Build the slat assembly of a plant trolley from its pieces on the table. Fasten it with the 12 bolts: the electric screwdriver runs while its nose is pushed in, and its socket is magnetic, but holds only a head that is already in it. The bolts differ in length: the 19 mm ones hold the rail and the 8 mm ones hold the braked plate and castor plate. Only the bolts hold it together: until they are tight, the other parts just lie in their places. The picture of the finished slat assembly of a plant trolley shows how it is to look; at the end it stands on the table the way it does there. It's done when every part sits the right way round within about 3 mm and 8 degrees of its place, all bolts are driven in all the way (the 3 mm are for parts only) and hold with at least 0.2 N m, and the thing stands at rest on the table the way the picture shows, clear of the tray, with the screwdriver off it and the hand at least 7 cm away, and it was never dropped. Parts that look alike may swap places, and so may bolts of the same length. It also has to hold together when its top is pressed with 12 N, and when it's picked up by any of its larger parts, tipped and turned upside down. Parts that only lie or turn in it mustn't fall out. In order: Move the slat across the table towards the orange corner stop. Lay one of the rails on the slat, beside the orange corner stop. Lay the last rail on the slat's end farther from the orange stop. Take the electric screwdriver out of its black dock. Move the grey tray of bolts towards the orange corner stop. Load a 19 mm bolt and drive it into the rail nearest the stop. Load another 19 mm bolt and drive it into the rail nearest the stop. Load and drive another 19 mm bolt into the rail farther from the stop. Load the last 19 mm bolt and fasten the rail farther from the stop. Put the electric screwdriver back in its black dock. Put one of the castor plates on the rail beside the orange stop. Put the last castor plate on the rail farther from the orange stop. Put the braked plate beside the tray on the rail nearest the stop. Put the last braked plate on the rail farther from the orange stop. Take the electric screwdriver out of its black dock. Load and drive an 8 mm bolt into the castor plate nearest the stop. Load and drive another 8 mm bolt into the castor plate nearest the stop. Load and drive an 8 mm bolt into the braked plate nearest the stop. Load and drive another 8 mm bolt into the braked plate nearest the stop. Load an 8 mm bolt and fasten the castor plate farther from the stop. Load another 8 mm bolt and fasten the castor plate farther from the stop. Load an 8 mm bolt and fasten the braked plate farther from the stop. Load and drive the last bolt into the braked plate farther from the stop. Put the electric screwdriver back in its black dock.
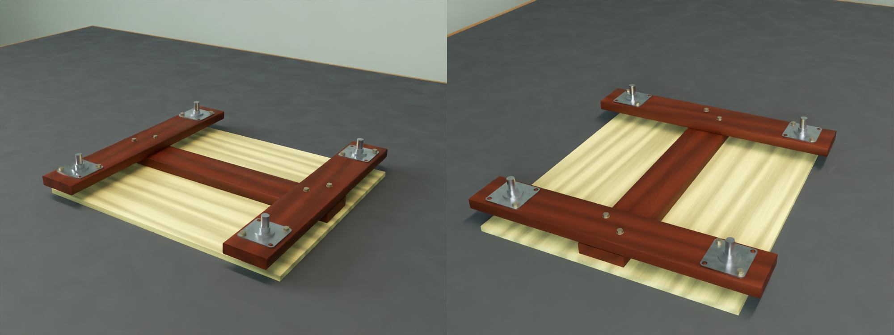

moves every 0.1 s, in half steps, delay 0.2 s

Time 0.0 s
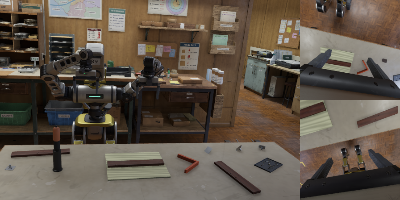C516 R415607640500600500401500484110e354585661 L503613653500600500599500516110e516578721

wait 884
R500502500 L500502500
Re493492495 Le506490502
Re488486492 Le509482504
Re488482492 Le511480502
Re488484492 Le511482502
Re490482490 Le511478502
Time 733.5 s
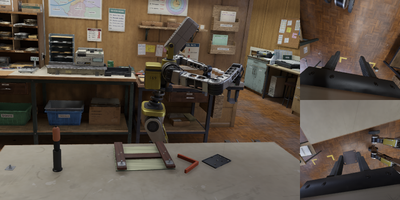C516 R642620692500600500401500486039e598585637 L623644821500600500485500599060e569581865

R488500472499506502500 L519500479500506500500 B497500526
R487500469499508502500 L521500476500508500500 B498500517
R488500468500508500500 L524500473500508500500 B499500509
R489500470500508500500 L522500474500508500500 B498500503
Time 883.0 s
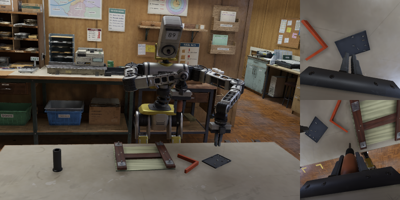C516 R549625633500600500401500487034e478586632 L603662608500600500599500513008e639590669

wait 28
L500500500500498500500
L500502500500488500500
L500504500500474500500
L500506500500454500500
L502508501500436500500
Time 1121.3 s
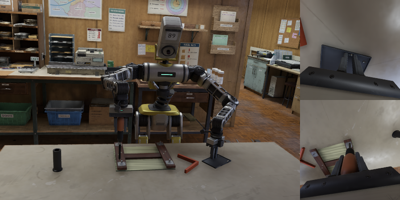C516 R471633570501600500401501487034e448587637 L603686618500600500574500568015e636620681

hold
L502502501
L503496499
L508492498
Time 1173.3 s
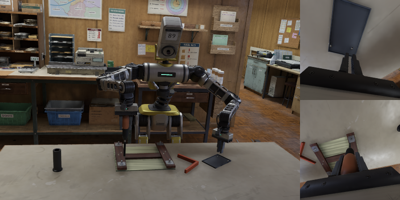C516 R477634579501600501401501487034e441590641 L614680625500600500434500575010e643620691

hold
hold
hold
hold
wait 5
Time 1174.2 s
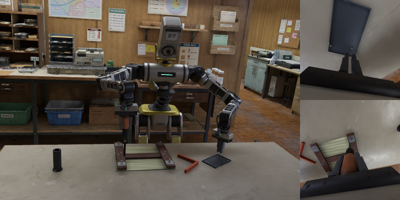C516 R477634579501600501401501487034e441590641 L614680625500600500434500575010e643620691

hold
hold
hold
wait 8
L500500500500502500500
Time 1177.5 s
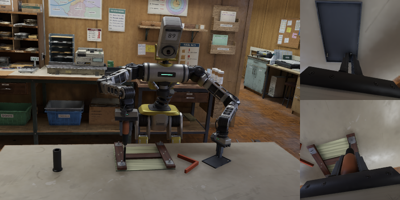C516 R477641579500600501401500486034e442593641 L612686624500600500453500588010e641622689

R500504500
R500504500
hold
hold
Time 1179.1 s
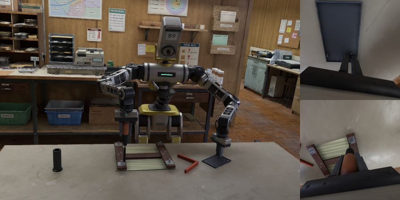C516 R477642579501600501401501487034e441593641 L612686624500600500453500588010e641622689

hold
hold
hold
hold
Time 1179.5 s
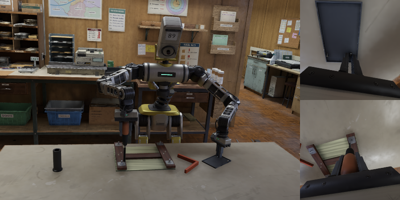C516 R477642579501600501401501487034e441593641 L612686624500600500453500588010e641622689

hold
hold
hold
hold
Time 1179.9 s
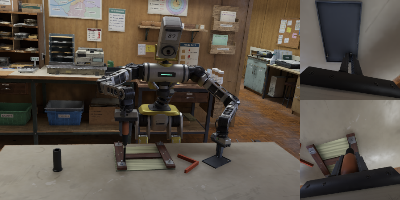C516 R477642579501600501401501487034e441593641 L612686624500600500453500588010e641622689

hold
hold
hold
hold
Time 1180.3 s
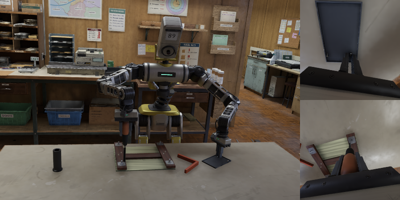C516 R477642579501600501401501487034e441593641 L612686624500600500453500588010e641622689

hold
hold
hold
hold
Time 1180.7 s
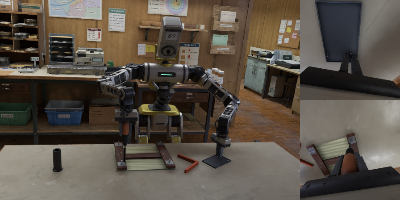C516 R477642579501600501401501487034e441593641 L612686624500600500453500588010e641622689

hold
hold
hold
hold
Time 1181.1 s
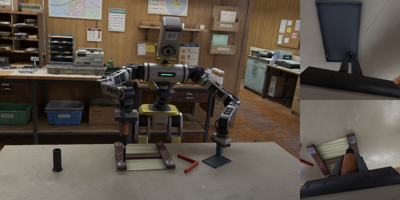C516 R477642579501600501401501487034e441593641 L612686624500600500453500588010e641622689

hold
hold
hold
hold
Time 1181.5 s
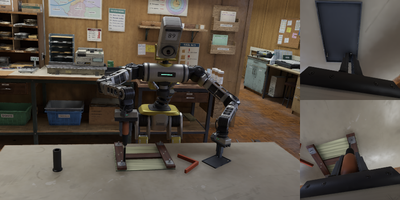C516 R477642579501600501401501487034e441593641 L612686624500600500453500588010e641622689

hold
hold
hold
hold
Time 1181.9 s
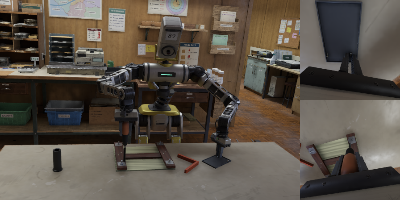C516 R477642579501600501401501487034e441593641 L612686624500600500453500588010e641622689

hold
hold
hold
hold
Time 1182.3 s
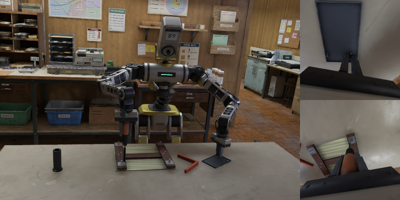C516 R477642579501600501401501487034e441593641 L612686624500600500453500588010e641622689

hold
L500504500500500500490
R500502500
R501506498 L500504500
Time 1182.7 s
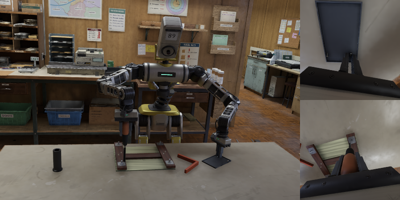C516 R477642579501600501401501487034e441593641 L612686624500600500453500588010e641622689

R501508498e500496500 L499498502
R503512499 L497492501
R500512500 L484478499498498503500
L469466496494498508500
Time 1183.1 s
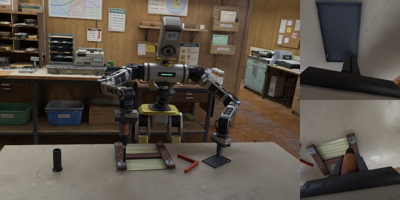C516 R477642579500600501401500487034e441593641 L612686624500600500453500588002e641621689

R500510500 L447462493493500514500
L423462489489500519500
L403464487486500524500
L395470487486498527500
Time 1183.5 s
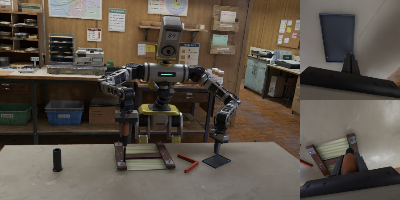C516 R477642579500600501401500487034e441593641 L606680623494600496452500588002e642621689

L390474483485498529500
L389478482485500529500
L391480482484500528500
R500510500 L393480480484498528500
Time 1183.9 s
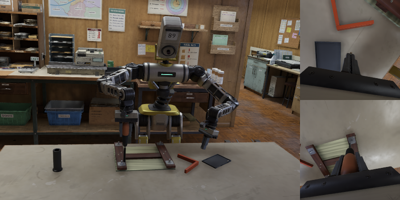C516 R477643579500600501401500487034e441593641 L584673620476596486451500587002e638624687

L391484482484498528500
L390490483485498529500
L390492483484498528500e449542497
R498510499 L390494481484498528500
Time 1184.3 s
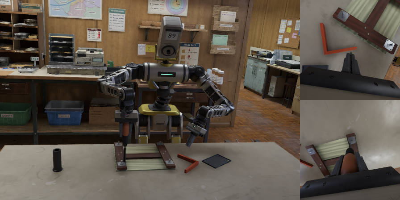C516 R477643579500600501401500487034e441593641 L561669616457587475450500587002e631630684

L394498481486500524500
R500512500 L399506484489500519500
L405514486491500513500
R500510500 L409520488494500508500
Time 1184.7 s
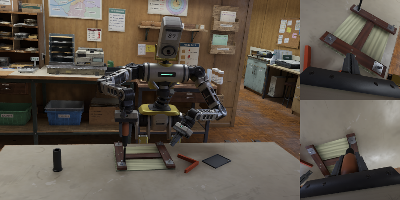C516 R477643579501600501401501487034e441593641 L537668613441574466450500586002e619638683

L417522487
L427524489499498502500
L448528494499498502500
L467534499499500502500
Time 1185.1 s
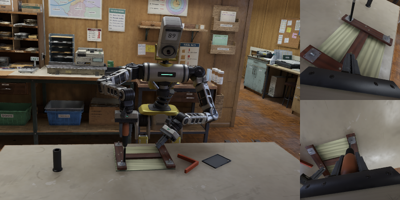C516 R477643579500600501401501487034e441593641 L517671610436568463450500586002e605642679

L484532499
L494528498
R500510500 L498522499
L498514499
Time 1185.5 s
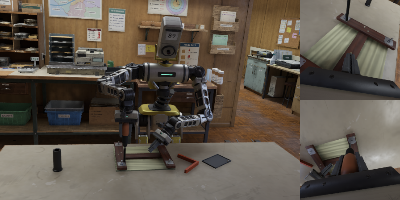C516 R477643579500600501401501487034e441593641 L509677609436567462449500586002e597644679

R500512500 L499508497
L501506498
hold
R498510499
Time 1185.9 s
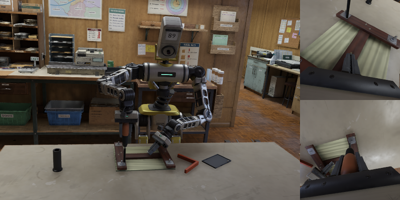C516 R477643579500600501401501487034e441593641 L509681609436567462449500586002e596644679

hold
hold
R500510500
hold
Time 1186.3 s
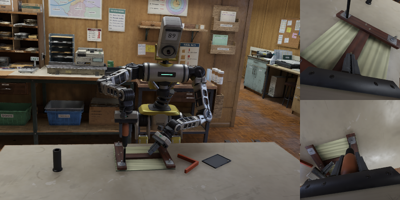C516 R477643579501600501401501487034e441593641 L509681609436566462449500586002e596644679

hold
R500510500
R500512500500502500500
hold
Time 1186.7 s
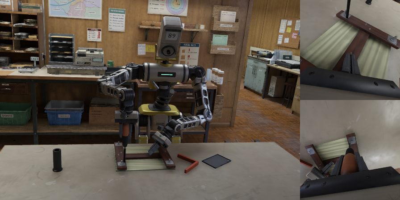C516 R477643579500600501401501486034e441593641 L509681609436566462449500586002e596644679

hold
R498512499
hold
hold
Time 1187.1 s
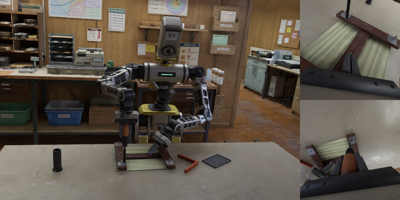C516 R477643579500600501401500487034e441593641 L509681609436566462449500586002e597644679

R501512498
hold
hold
R498512499
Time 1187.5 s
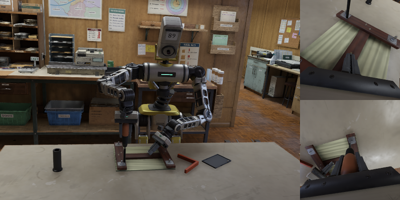C516 R477644579500600501401501487034e442593641 L509681609436566462449500586002e597644679

hold
hold
hold
R499512502
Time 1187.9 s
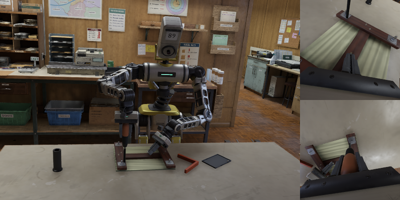C516 R477644579501600501401501487034e442593641 L509681609436566462449500586002e597644679

hold
R498512499
hold
hold
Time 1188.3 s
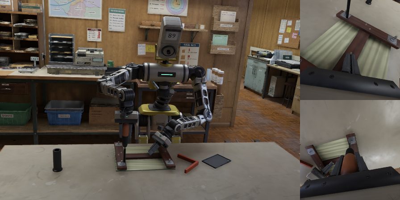C516 R477644579500600501401501487034e441594641 L509681609436566462449500586002e597644679

hold
hold
hold
hold
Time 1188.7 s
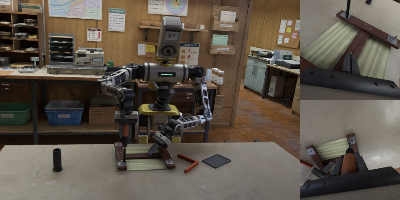C516 R477644579501600501401501487034e442594641 L509681609436566462449500586002e597644679

hold
hold
hold
hold
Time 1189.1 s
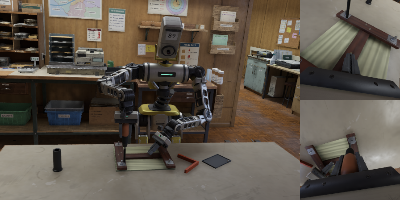C516 R477644579501600501401501487034e442594641 L509681609436566462449500586002e597644679

hold
hold
hold
hold
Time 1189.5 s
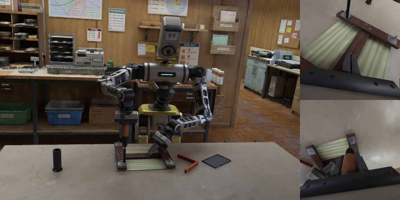C516 R477644579501600501401501487034e442594641 L509681609436566462449500586002e597644679

hold
hold
hold
hold
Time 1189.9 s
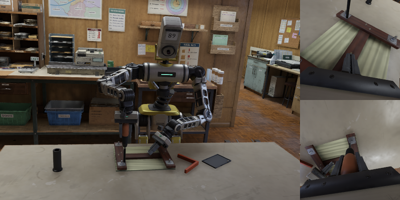C516 R477644579501600501401501487034e442594641 L509681609436566462449500586002e597644679

hold
hold
hold
hold
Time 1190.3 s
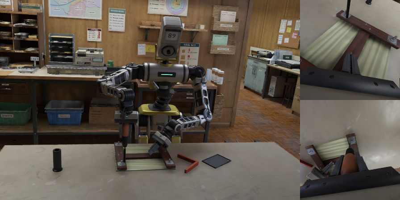C516 R477644579501600501401501487034e442594641 L509681609436566462449500586002e597644679

hold
hold
hold
hold
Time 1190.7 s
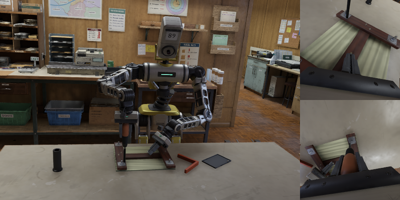C516 R477644579501600501401501487034e442594641 L509681609436566462449500586002e597644679

R500510500
R500506500
R498498499
R498488499
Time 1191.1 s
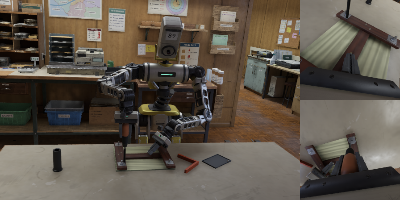C516 R477644579501600501401501487034e442593641 L509681609436566462449500586002e597644679

R502476501 L500500500
R507458507498500499500 L501496498
R521454522500500493500 L506484502
R536462536502500489500 L510472507500502500500
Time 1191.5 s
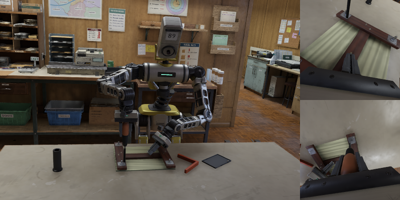C516 R477641579501600501401501487034e441593641 L509681609436567462449500586002e597644679

R552474552504500483500 L525466517501508498500
R566482567503500478500e473508518 L543466529502512497500
R575488575501500477500 L563468543501518496500e568488515
R577490579502500475500e477514516 L576474552501522496500
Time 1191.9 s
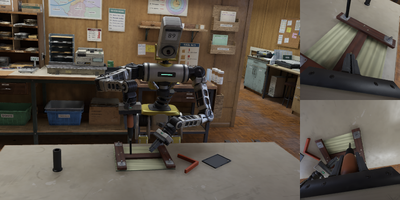C516 R484633586508600502401508487034e438592643 L512676611435567464451500587002e600643679

R580494579504500476500 L587478557503524495500
R577490575504500476500 L591476555503526495500
R576488573502500475500 L592478553502526494500
R572486576504500473500 L592482553502524494500
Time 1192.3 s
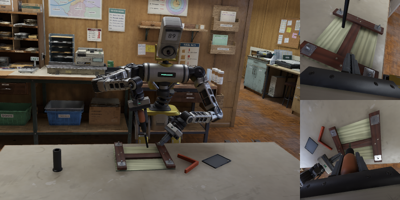C516 R501631602525597503404526487034e433595646 L527670621433570474464501593002e617640683

R571486573504500473500 L587482550503524495500
R574488570502500475500 L579482544502522497500
R570492565503500478500 L561486532501516498500
R563494560502498479500 L541492521501510498500
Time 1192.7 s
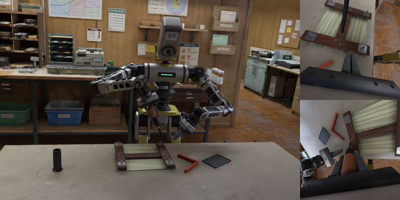C516 R516629618543590505410543488034e432599648 L547665632433573487481501598002e634632691

R548494547501498484500e506510499 L519498511501506498500
R530494530502500489500 L507500505
R514496515502500494500
R505498506
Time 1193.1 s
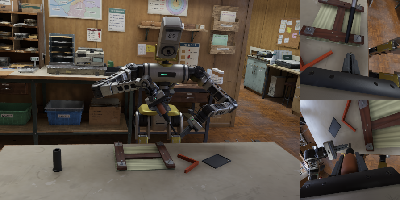C516 R530628631555583506418555488034e433603648 L556663637433574493490501600002e640627695

hold
hold
hold
hold
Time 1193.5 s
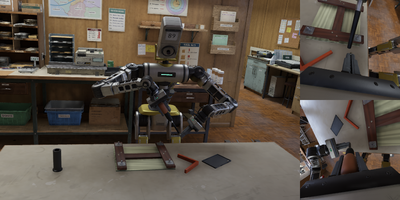C516 R531627633557582507419557489034e434603648 L556663637433574493490500600002e640627695

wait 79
R501500503
R504506505
R508510510
R509512511
R510514510
R508514506 L500498500
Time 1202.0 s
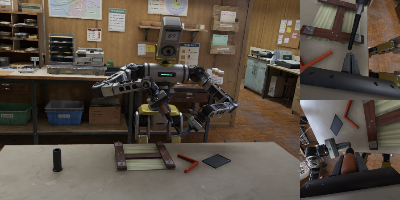C516 R532629634557582507419557489034e434604648 L556663637433574493490500600002e640627695

R506512502
R508514503
R508516503500500500500
R508514503
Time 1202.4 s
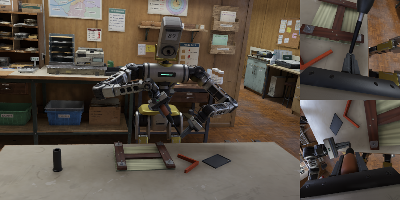C516 R534631635557582507419558489034e435605648 L557664637434575493490500600002e640627695

R509512504
R509510501
L491490499499502509500
R503510502 L488490499496502519500
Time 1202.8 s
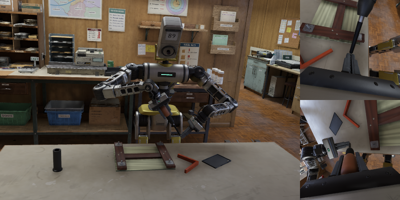C516 R535633635557582507419558488034e436606648 L557664637435576494490500599001e640627695

L488490499497500529500
L487490498495500535500
L487488498495500533500
L489488498495500521500
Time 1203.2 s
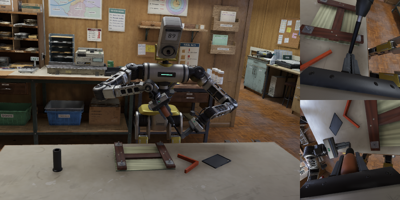C516 R535633635557582506419558488034e436606648 L557665638428569494491499600001e641628698

R503506502
R499498502
R494492501 L489488498
R496496502
